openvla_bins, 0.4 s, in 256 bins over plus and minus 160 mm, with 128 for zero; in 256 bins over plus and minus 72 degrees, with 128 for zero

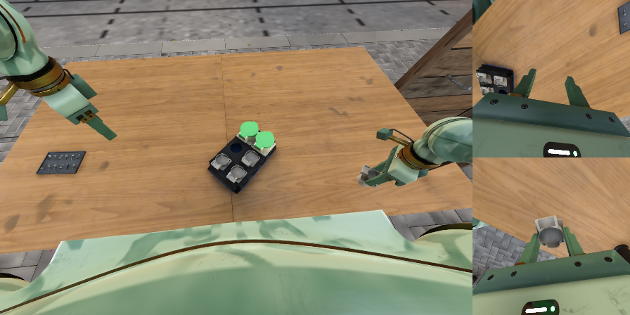R 435 58 497, 0 46 89, 64 -68 35, 46. L -330 -75 388, 0 45 89, -76 -58 29, 59. Base. Camera 567, 0 -45 -89

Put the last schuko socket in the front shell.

88 95 87 127 113 103 82 128 128 128 128 128 128 136 128 128 128
